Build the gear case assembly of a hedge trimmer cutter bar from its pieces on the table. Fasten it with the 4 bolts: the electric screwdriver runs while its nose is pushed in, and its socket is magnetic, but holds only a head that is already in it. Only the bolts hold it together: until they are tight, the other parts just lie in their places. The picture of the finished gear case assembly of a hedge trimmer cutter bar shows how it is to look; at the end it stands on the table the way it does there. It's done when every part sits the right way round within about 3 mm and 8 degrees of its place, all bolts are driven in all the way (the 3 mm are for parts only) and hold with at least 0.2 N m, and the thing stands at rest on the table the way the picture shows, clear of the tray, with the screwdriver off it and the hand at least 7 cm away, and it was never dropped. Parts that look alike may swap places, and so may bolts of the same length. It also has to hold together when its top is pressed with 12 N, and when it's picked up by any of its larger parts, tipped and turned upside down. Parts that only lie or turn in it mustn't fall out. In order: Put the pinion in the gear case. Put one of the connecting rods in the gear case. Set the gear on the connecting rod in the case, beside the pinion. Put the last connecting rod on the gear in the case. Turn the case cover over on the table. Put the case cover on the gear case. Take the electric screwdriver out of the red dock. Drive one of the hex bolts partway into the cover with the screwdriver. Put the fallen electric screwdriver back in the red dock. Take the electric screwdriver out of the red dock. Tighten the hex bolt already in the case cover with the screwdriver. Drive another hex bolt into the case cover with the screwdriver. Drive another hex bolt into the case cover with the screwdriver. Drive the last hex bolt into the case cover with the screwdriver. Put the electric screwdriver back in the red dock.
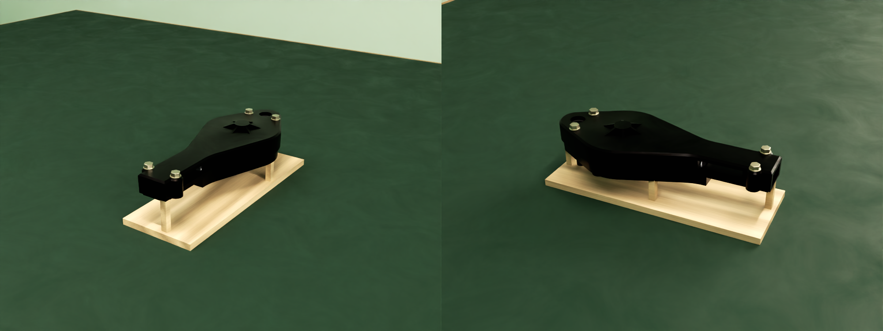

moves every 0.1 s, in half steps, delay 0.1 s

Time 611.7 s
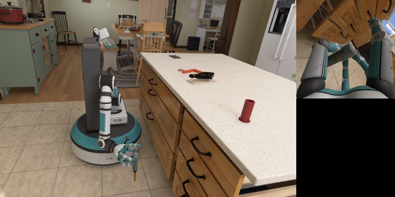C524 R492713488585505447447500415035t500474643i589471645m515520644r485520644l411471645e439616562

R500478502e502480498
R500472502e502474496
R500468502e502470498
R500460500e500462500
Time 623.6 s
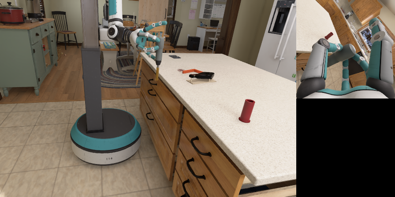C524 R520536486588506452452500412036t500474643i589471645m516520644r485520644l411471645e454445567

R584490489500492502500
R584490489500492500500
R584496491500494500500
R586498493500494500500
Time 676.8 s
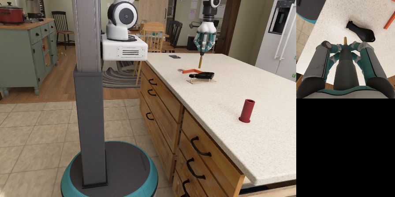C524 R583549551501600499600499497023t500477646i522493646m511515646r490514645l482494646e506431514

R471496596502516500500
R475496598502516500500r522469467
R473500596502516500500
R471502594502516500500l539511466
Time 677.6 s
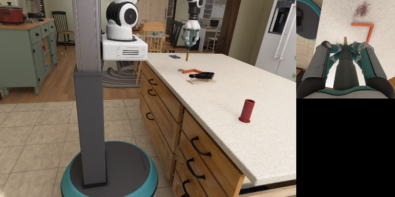C524 R571549594501600500596499473023t500477646i522494646m511515646r490513645l482493646e507438533

R473498598502516500500i458511466
R471498600502516500500
R471500600502516500500
R473502596502516500500
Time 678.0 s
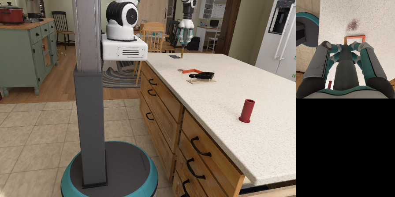C524 R565550617501600500592499461023t500477646i522493646m511515646r490513645l482493646e508446545

R477500587502516500500
R480498575502512500500
R485500553502508500500
R490502531502506500500r523470467
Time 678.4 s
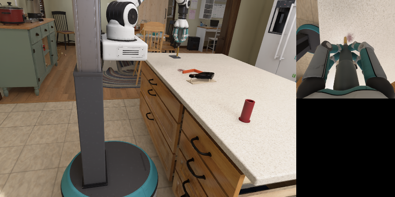C524 R561551635501600500588499452023t500477646i522493646m511515646r490513645l482493646e508455555

hold
R498496500
hold
hold
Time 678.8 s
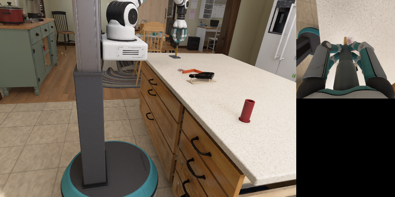C524 R560552638501600500586500450023t500477646i522493646m511515646r490514645l482494646e508456556

hold
Ri459512466
B500499500
B500493500
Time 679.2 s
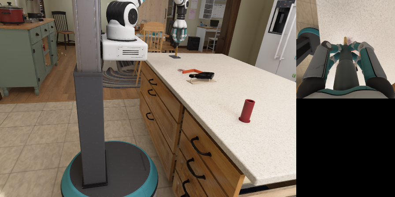C524 R560552638501600500587500450023t500477646i522493646m511515646r490514645l482494646e508456555

B500483500
B500472501
Rr522469468 B500462501
B500453501
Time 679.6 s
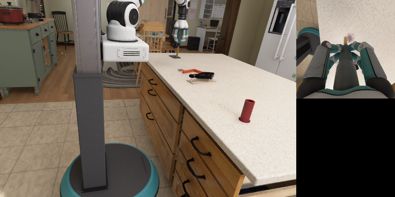C524 R562552627501600500587500450023t500477646i522493646m511515646r490514645l482494646e510455544

B501445501
Rl539510466 B501440502
B501436502
B500434501
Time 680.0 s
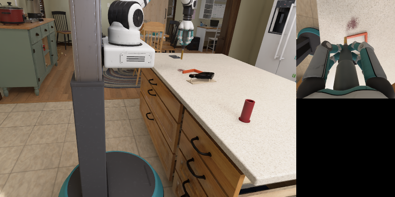C524 R568552603501600500587500450023t500477646i522493646m511515646r490514645l482494646e517456520

B500434501
B500435502
B501438502
B501443501
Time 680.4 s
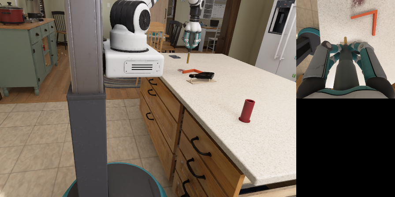C524 R574552576501600500587500451023t500477646i522493646m511515646r490514645l482494646e523456493

B500450501
B500458501
B500467501
B500477501
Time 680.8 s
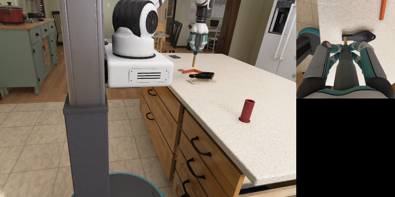C524 R578552558501600501587500451023t500477646i522493646m511515646r490514645l482494646e528456475

B500488500
hold
hold
hold
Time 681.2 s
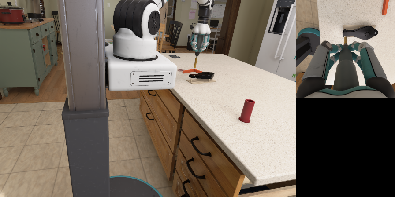C524 R579552555501600500587500451023t500477646i522493646m511515646r490514645l482494646e529456472

Rr521470468
Rl539509466
hold
hold
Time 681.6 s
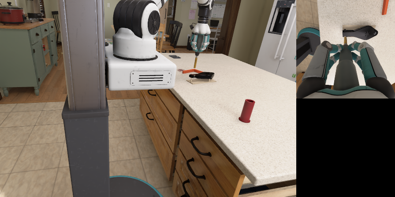C524 R579552555501600500587500451023t500477646i522493646m511515646r490513645l482493646e529456472

Rt501532478i458511466r522470468l539510466
hold
Rt501532478
Rt501532478
R498498494t501532478
R499508488t501532478
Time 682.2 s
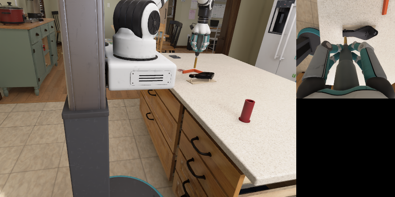C524 R579552555501600500587500451023t500477646i522493646m511515646r490513645l482493646e528456471

R501514482t501532478
R501518480t501532478l539511466
R501514486t501532478
R500506492t501532478
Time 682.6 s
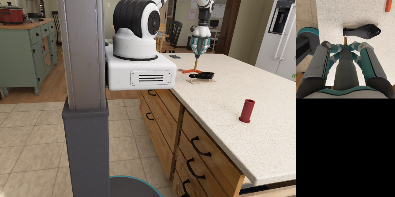C524 R580556552501600500587500451023t500477646i522493646m511515646r490513645l482493646e529455471

R500498496t501532478
Rt501532478i458510466
Rt501532478
Rt501532478
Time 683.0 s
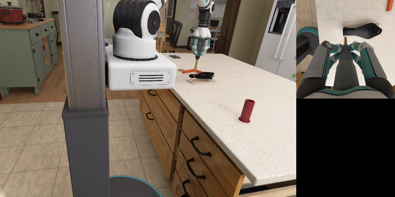C524 R580557551501600500587500451023t500477646i522493646m511515646r490514645l482494646e529455471

Rt501531478
Rt501531479r522470469l539510466
Rt501531479i459511467
Rt501531479
Rt501531478m480464466
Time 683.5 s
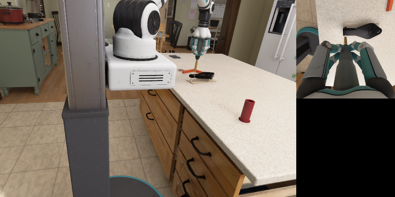C524 R580557551501600500587500451023t500477646i522493646m511515646r490514645l482494646e529455471

Rt501531478
Rt501532478
Rt501531479r521470469
Rt501531479i458511466
Rt501531479l539509466
Rt501531479
Rt501531479i459511467
Rt501531479
Rt501531479i459511466
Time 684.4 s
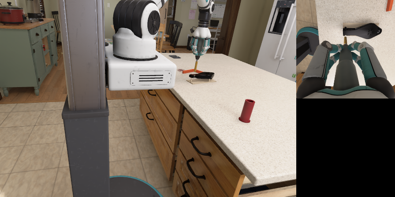C524 R580557551501600500587500451023t500477646i522493646m511515646r490513645l482493646e529455471

Rt501531478i458511466
Rt501532478
Rt501532478
Rt501531478
Rt501531479
Rt501531478
Rt501532478l538510466
Rt501532478
Rt501531478
Rt501531478r522471469
Rt501531478i458510466
Rt501532478
Rt501531478
Rt501531479
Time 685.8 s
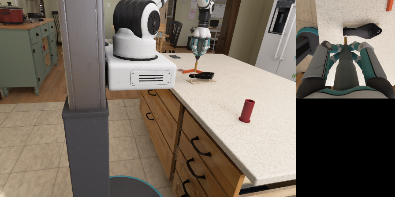C524 R580557551501600500587500451023t500477646i522493646m511515646r490513645l482493645e529455471

Rt501531479
Rt501531478
Rt501531478
Rt501531478
Rt501531478
Rt501531478
Rt501531478
Rt501531478
Rt501531478
Rt501531478
Rt501531478
Rt501531479
Rt501531479
Rt501531479
Rt501531479m479464466
Rt501531479l538511467
Rt501531479
Rt501531479
Rt501531479i458510466l538510467
Rt501531479
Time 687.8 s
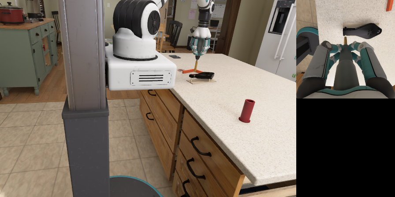C524 R580557551501600500587500451023t500477646i522493646m511515646r490514645l482494646e529455471

Rt501531479
Rt501531479
Rt501531479r521471470
Rt501531479
Rt501531479
R500502498502502498500t501531479
R500510500t501531479
R500512500t502531479l538509467
R500510500t502531479
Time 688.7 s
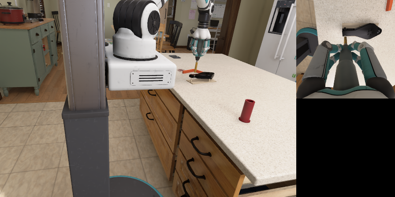C524 R580559552501600501587499450023t500477646i522493646m511515646r490514645l482494646e529456471

R500506498t502531479
R498504496t502531479
R498502496t502531479
Rt502531479
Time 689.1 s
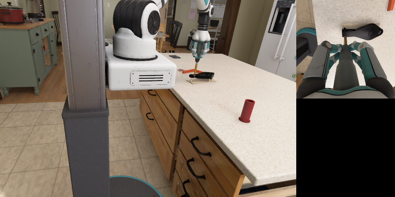C524 R580561552501600501587499450023t500477646i522493646m511515646r490514645l482494646e530457472

Rt502531479
Rt502531479
Rt502531479
Rt502531479
Rt502531479
Rt502531479
Rt502531479
Rt502531479
Rt502531479
Rt502531479
Rt502531479
Rt502531479i458511466
Rt502531479
Rt502531479
Rt502531479
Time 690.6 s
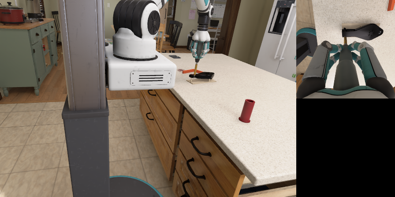C524 R580561552501600501587499450023t500477646i522493646m511515646r490514645l482493646e530457472

Rt502531479
Rt502531478
Rt502531478i458510466
Rt502531478
Rt502531479
Rt502531479
Rt502531479
Rt502531479
Rt502531478
Rt502531478
Rt502531479
Rt502531479
Rt502531479
Rt502531479
Rt502531479
Rt502531479
Rt502531479
Rt502531479
Rt502531479
Rt502531479
Rt502531479
Rt502531479
Rt502531479
Rt502531479
Rt502531479i458509466
Rt502531479
Rt502531479r522472471
Rt502531479m479465466
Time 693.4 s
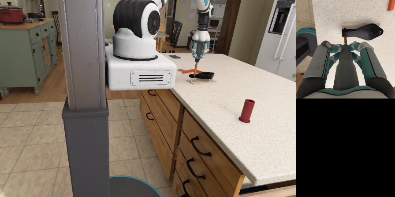C524 R580561552501600501587499450023t500477646i522493646m511515646r490513645l482493646e530457472

Rt502531479
Rt502531479
R496496498498500500500t502531479
Rt502531479
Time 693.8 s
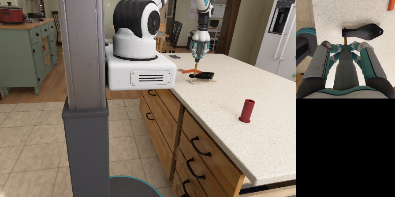C524 R580561552501600500587499450023t500477646i522493646m511515646r490514645l482493646e530457472

Rt502531479
Rt502531479
Rt502531479r521472471
R498496498t502531479
Rt502531479
Rt502531479
R498498496t502531479
R498500496t502531479
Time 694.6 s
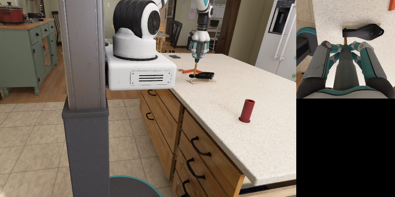C524 R580561552501600500587499450023t500477646i522493646m511515646r490514645l482493646e530457472

R498500498t502531479
Rt502531479
R498500500t502531479
Rt502531479
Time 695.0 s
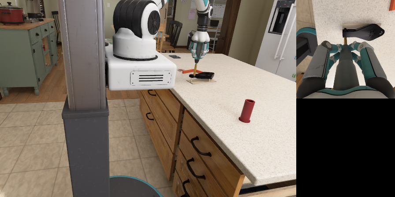C524 R580562552501600500587499450023t500477646i522493646m511515646r490514645l482493645e530458473

Rt502531479
Rt502531479
Rt502531479
Rt502531479l538509468
Rt502531479
Rt502531479
Rt502531479
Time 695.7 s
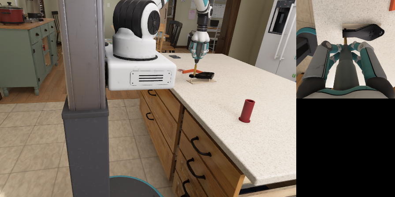C524 R580562552501600500587499450023t500477646i522493646m511515646r490514645l482493646e530458473

Rt502531479
Rt502531479m479464466
Rt502531479
Rt502531479
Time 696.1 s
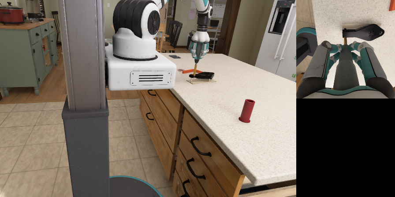C524 R580562552501600500587499450023t500477646i522493646m511515646r490514645l482493646e530458473

Rt502531479
Rt502531479
Rt502531479
Rt502531479
Rt502531479
Rt502531479
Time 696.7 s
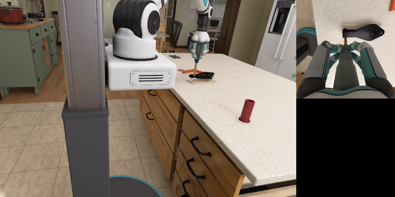C524 R580562552501600500587499450023t500477646i522493646m511515646r490514645l482493646e530458473

Rt502531479
Rt502531479
Rt502531479
Rt502531479
Rt503531479
Rt503531479
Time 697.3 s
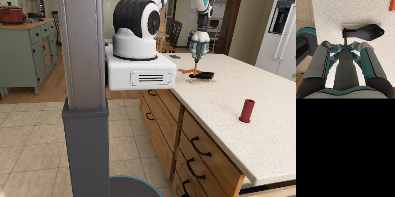C524 R580562552501600500587499450023t500477646i522493646m511515646r490514645l482493646e530458473

Rt503531479
Rt503531479
Rt503531479
Rt503531479r520472472
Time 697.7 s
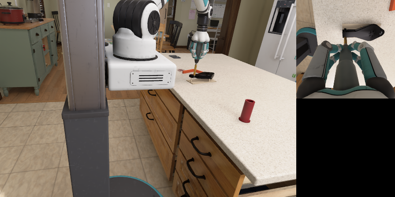C524 R580562552501600500587499450023t500477646i522493646m511515646r490514645l482493646e530458473

Rt503531479
Rt503531479
Rt503531479i458510465
Rt503531479
